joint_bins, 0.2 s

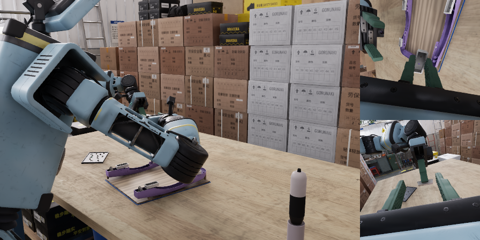R joints 69 42 -62 107 139 -20 -80, 504 -16 236, 26 97 2, 97 -26 0, 61. L joints 101 36 -81 83 121 -68 26, 533 73 192, -19 -70 -69, 13 68 -72, 20. Torso joints 430. Base. Camera -327 -1058 514, 67 71 -22, 72 -69 -2

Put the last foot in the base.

167 151 99 125 117 116 162 142 147 96 100 105 99 124 151 38 128 128 128 128
